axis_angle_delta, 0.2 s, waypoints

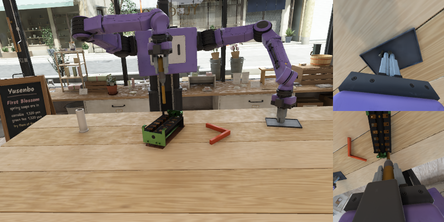R 393 -70 286, 0 1 -100, -45 -89 -1, 30. L 471 483 15, 0 0 -100, 88 48 0, 4. Base. Camera 1412 -186 475, -93 12 -35, 14 99 -6

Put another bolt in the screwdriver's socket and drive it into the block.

right position: 0.0 0.0 0.1; gripper: 0.0
left position: 0.0 0.0 0.0; gripper: 0.5
base: 0.0 0.0 0.0
